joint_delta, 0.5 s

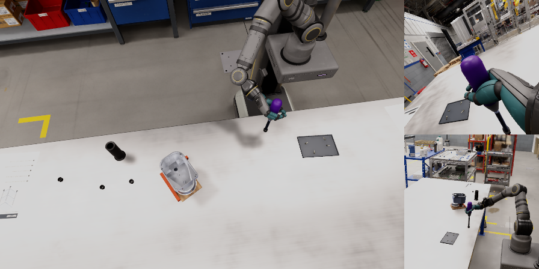R joints 82 41 35 97 61 65 -44, 459 -209 150, 27 92 -30, 95 -30 -6, 0, tips 14 38 103, 18 53 104, 4 42 104. Torso joints 431. Base. Camera 883 -536 870, -46 1 -89, 11 99 -4

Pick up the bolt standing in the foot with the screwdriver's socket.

R407629472257337721569501t499505498i500499500m500497499
